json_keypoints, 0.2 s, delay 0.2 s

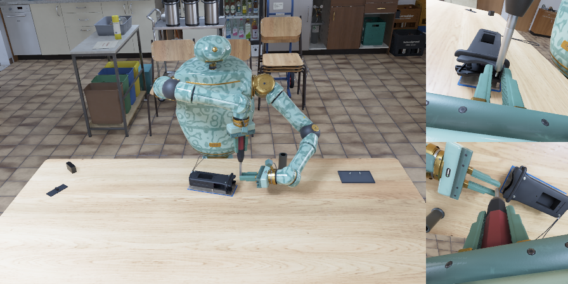R 432 129 210, -2 -1 -100, 39 -92 0, 30. L 433 138 68, -26 -95 -16, -97 26 0, 16. Base. Camera 1936 128 1078, -87 -7 -48, -6 100 -4
{"right": {"points": [434.4, 130.2, 330.4, 421.7, 151.6, 210.4, 441.3, 106.1, 210.4]}, "left": {"points": [463.8, 252.4, 87.2, 415.8, 142.6, 68.2, 450.2, 133.4, 68.3]}, "base": [0.0, 0.0, 0.000]}

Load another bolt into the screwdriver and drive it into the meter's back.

{"right": {"points": [434.9, 122.0, 340.7, 428.1, 129.8, 220.7, 436.0, 111.4, 220.7]}, "left": {"points": [469.7, 273.9, 104.0, 422.4, 166.5, 73.3, 456.9, 157.2, 73.5]}, "base": [0.1, -0.1, 0.000]}
